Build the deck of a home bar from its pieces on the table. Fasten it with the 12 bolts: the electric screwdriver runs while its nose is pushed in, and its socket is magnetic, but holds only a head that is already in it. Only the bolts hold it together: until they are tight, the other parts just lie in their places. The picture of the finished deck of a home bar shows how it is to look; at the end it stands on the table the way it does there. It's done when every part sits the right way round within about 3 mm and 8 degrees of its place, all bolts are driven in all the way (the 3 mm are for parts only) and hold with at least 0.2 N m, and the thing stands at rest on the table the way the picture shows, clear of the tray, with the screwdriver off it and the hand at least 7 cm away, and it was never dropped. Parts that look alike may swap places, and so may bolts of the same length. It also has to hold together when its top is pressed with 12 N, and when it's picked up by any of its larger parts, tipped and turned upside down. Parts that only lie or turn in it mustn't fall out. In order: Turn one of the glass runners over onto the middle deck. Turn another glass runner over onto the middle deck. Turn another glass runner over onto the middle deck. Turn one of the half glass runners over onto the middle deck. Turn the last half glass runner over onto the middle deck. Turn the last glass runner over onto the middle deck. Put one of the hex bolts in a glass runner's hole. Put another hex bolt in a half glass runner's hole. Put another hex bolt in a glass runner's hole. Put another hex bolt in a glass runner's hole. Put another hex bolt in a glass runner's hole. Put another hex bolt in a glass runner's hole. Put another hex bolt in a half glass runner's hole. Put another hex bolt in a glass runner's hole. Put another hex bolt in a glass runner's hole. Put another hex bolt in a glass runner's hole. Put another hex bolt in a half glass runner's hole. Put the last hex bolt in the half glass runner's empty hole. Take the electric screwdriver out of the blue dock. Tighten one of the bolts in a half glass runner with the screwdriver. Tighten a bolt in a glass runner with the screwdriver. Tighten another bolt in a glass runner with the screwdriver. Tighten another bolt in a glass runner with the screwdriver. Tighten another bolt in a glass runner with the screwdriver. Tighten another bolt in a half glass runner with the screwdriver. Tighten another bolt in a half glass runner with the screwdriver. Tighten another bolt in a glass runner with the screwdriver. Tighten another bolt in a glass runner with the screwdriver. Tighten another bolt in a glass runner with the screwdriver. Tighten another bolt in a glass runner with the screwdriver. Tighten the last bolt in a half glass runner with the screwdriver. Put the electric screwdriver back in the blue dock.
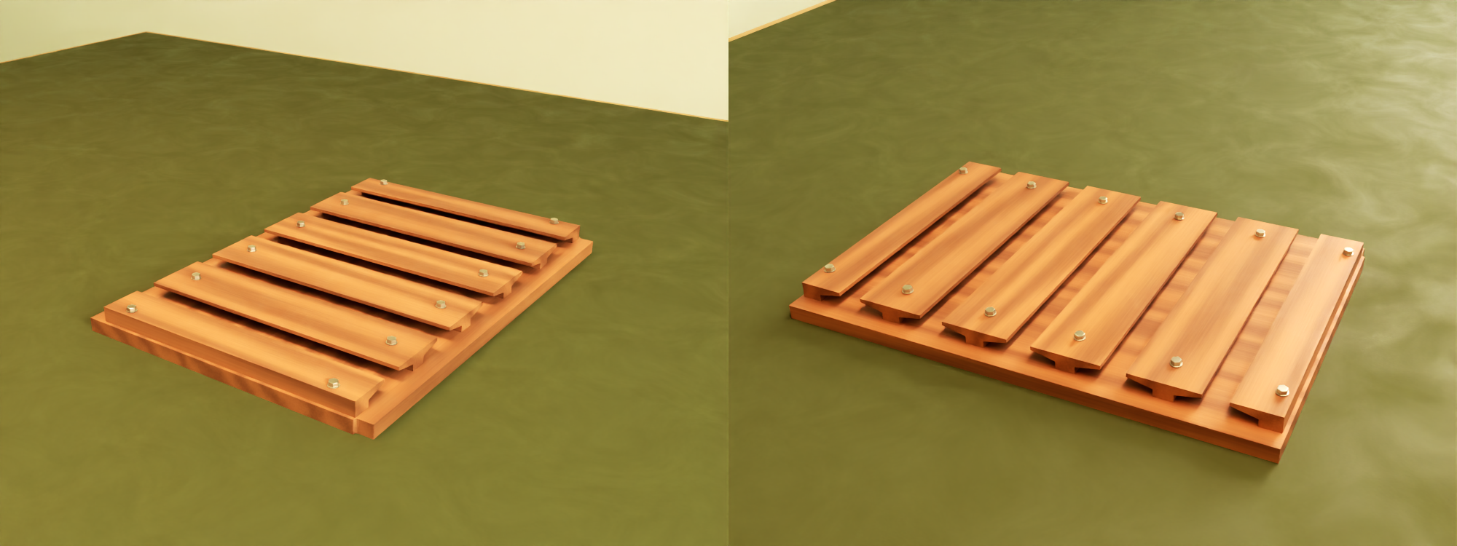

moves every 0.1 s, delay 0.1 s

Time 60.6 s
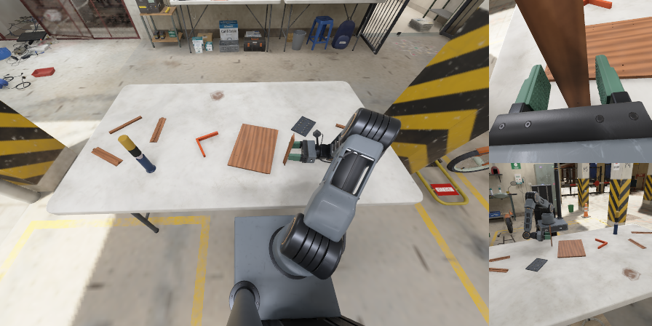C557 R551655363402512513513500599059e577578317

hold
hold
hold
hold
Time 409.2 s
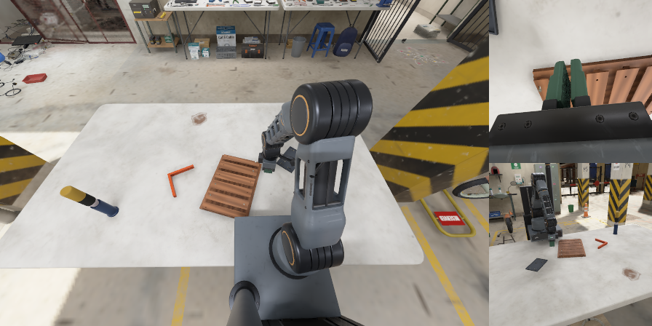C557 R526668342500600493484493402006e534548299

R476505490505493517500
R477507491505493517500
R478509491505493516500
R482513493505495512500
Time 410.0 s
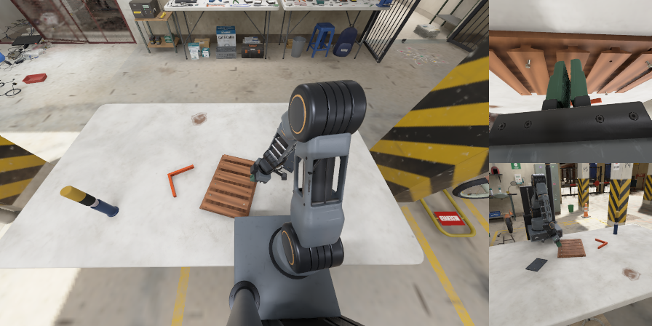C557 R510675335463593502500502400006e534551302

hold
R500500500
hold
hold
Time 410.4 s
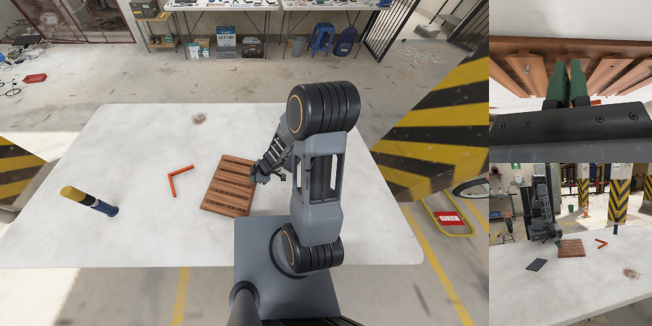C557 R510677335463593502501502400006e533552304

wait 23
R500501500
R501502500
R501503500
hold
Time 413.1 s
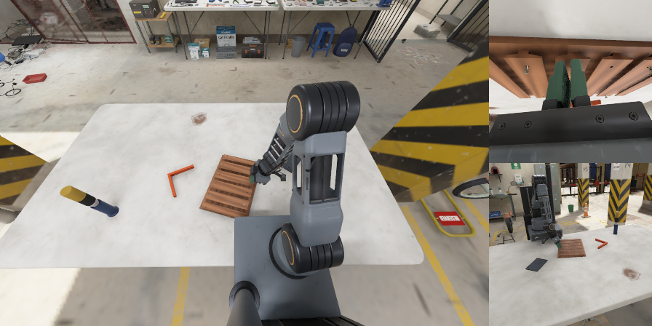C557 R510677335463593502501502400006e533552304

R500502500
R500502500
R501503500
R501503500
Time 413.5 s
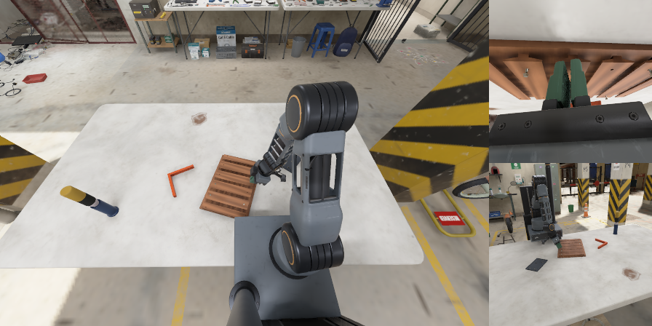C557 R510678335463593502501502400006e533553305

R500503500
R500502500500500500514
R500501500500500500504
hold
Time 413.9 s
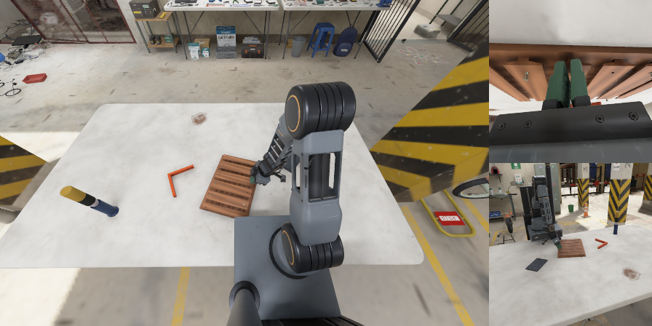C557 R510680335463593502501502400006e533553306

hold
hold
hold
hold
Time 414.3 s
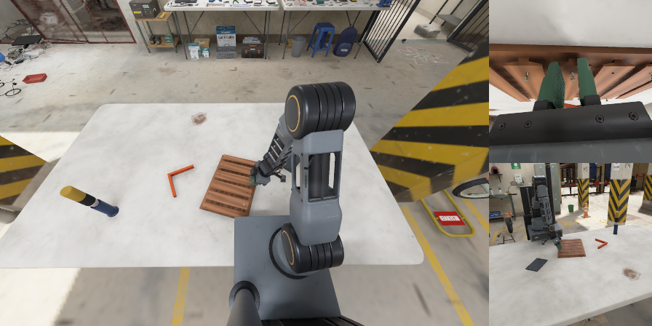C557 R510680335463593502501502400020e533553306

hold
hold
hold
hold
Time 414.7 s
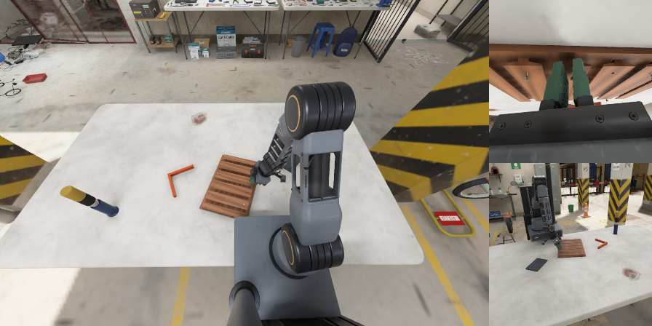C557 R510680335463593502501502400010e533553306

hold
hold
hold
hold
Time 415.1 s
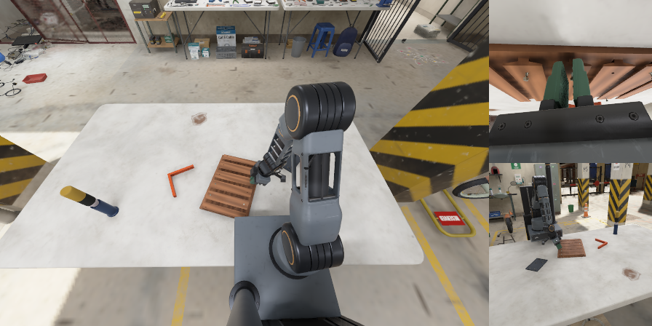C557 R510680335463593502501502400010e533553306

hold
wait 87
R500497500
R501492500
R503485502499501498500
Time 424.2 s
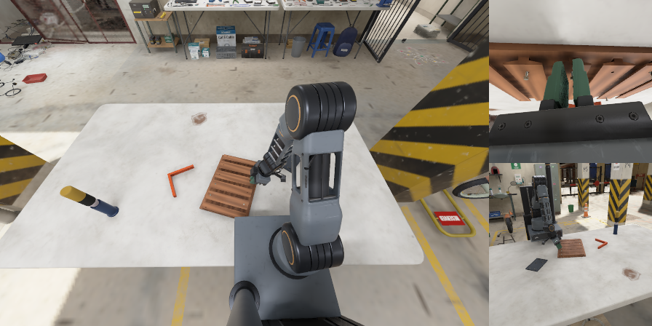C557 R510679335463593502501502400010e533553306

R505481504498503496500
R509482506496505492500
R513487508494506488500
R516491510493508486500
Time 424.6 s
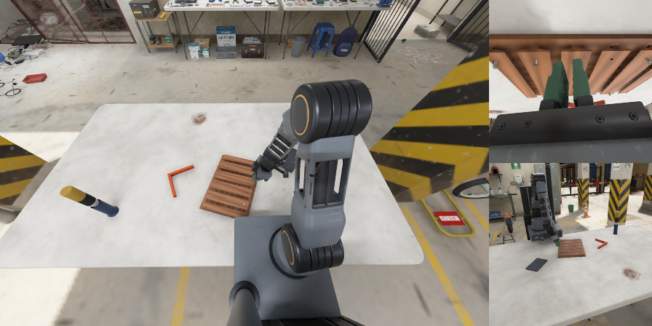C557 R513672337471596499496498400010e534549300

R518493511493509485500
R519495512493509484500
R519497512493509483500
R519498512493509483500
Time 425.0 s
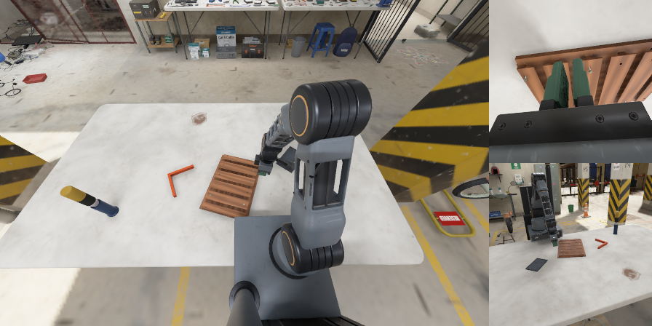C557 R521669341492599492483491402010e533548299

R519498511492509484500
R518498511492509484500
R517499511492509484500
R516500511493509484500
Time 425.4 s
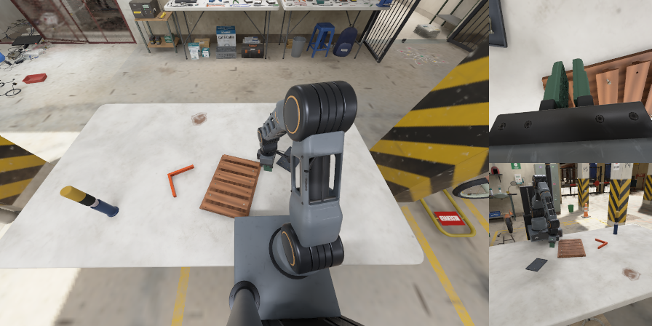C557 R528668346514597481467487406010e532552304

R516501511493509484500
R517502511493509484500
R517502511492509484500
R517502511492509484500
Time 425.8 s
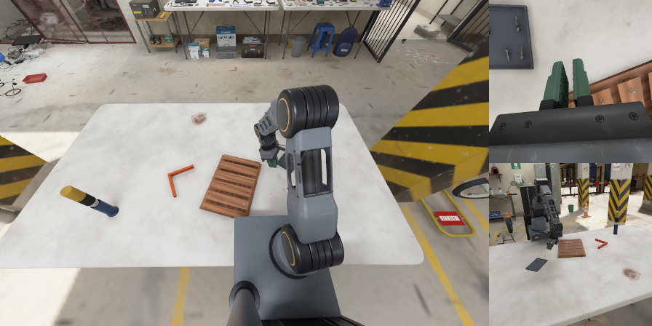C557 R535668351532589469452487413010e530558311

R516503512493508484500
R515504512493508484500
R515505512493509485500
R516507512492509485500
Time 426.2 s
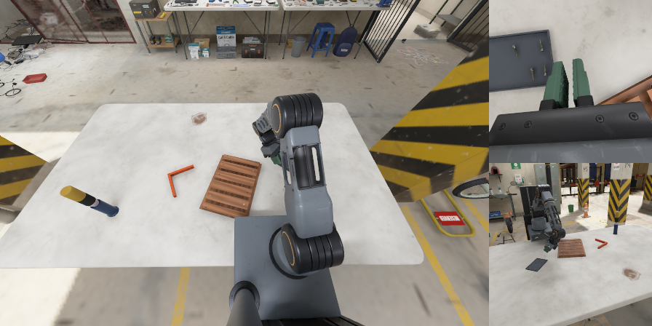C557 R542669356546576455439491421010e529568320

R516509513492509484500
R514512512493508485500
R512515511494507487500
R509515507496504491500
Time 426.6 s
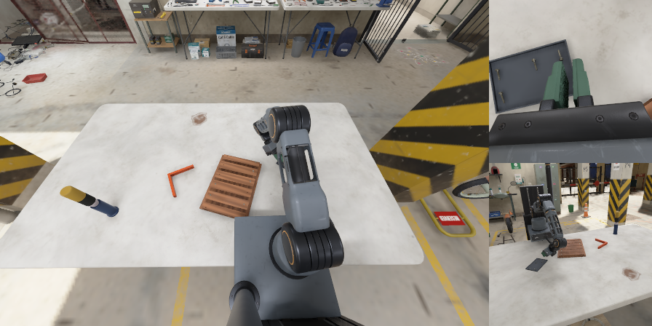C557 R548673361555560441428497430010e530583329

R505515503498502495500
R501509501
hold
hold
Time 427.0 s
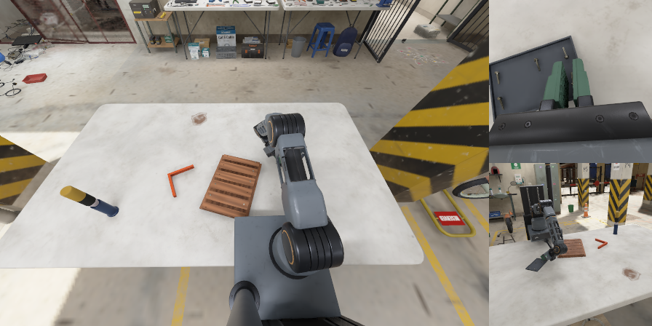C557 R550678363557554438426500433010e530593333

hold
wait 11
R501502499
R501504499
R501505499
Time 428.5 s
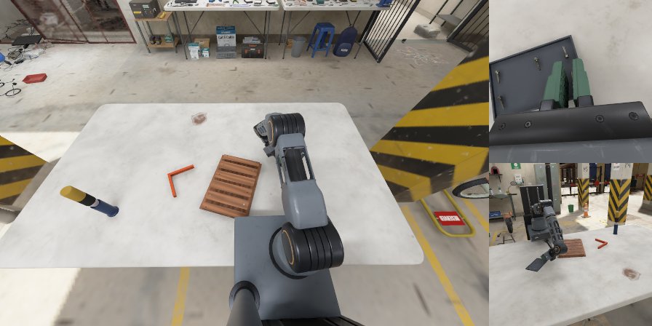C557 R550679363557555438426500433010e530593333

R500504500
R500503501
R501502502
hold
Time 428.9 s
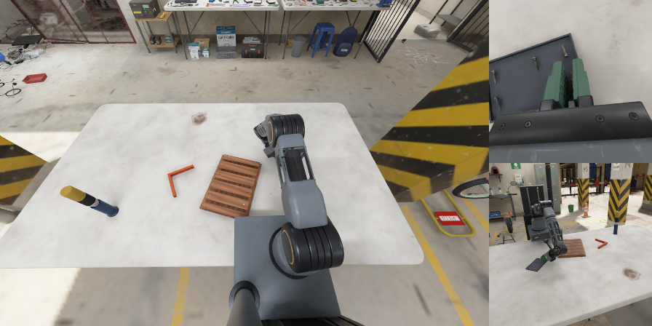C557 R550680363557555438426500433010e530594333

hold
R501501500
hold
R500501500
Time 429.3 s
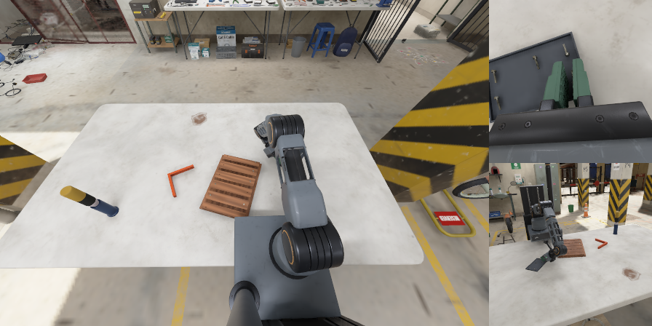C557 R550681363557555438426500433010e530594334

R500501500500500500490
hold
hold
R500500500
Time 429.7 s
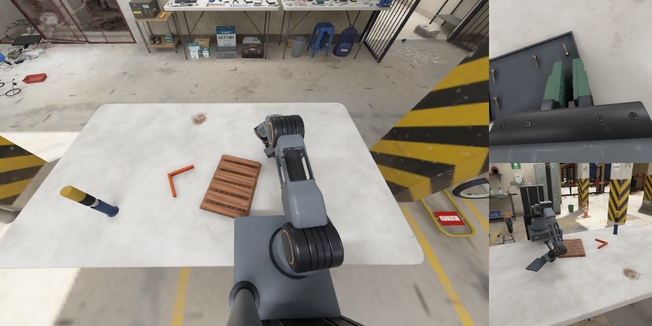C557 R550681363557555438426500433010e530595334

hold
hold
hold
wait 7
R500496500
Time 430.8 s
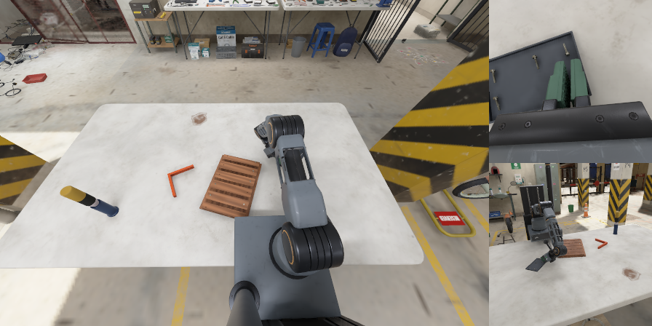C557 R550681363557555438426500433006e530595334

R500491499
R495484495502501501500
R488479490505502502500
R476479482511505504500
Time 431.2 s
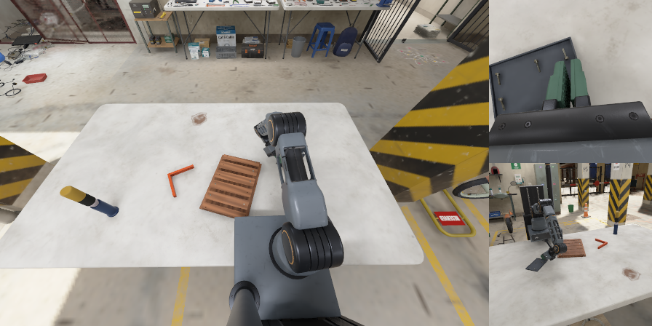C557 R549677362556556439426501433006e530591332

R466483475515507505500
R461488471516508506500
R459491471516508507500
R460493472516508507500
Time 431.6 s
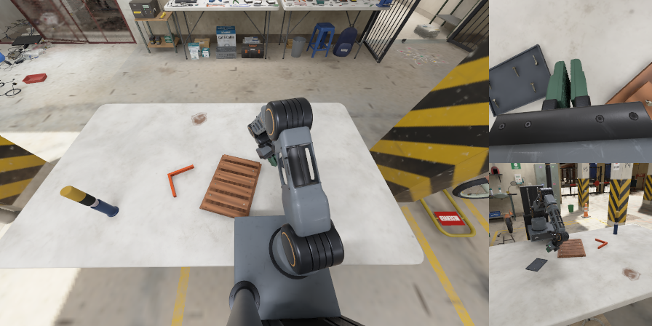C557 R536670351546572448420509441006e526573323

R459495472517508507500
R458496472517508507500
R459496473517508507500
R459497473517508507500
